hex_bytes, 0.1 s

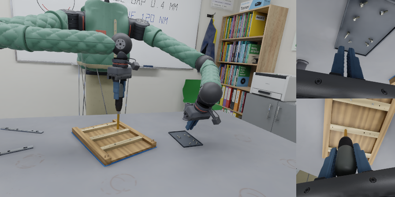R -110 173 750, 0 100 0, -44 0 -90, 31. L 215 309 792, -20 88 43, -91 0 -41, 7. Camera 362, 2 23 97, 100 -7 0

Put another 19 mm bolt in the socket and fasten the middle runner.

803802816800800800FF7800800800800800800EBF
